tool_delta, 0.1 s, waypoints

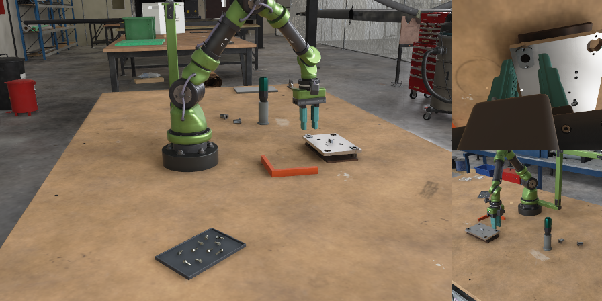R 267 369 1351, 4 100 -2, 98 -4 20, 27. Camera 1199, -1 32 95, 100 2 0

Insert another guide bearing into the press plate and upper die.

R520494423479487489513
